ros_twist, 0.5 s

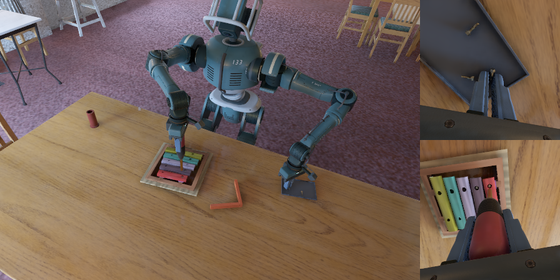R 554 9 992, 0 -2 -100, 97 26 -1, 35. L 366 436 775, 0 0 -100, 81 -58 0, 6. Base. Camera 1203 427 1718, -67 -30 -67, -43 90 3

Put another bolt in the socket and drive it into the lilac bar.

right_twist: {linear: {x: 0.000, y: 0.000, z: 0.000}, angular: {x: 0.00, y: 0.00, z: 0.00}}
right_gripper: {position: 0.000}
left_twist: {linear: {x: 0.000, y: 0.000, z: 0.000}, angular: {x: 0.01, y: 0.00, z: -0.01}}
left_gripper: {position: 0.003}
cmd_vel: {linear: {x: 0.000, y: 0.000}, angular: {z: 0.000}}
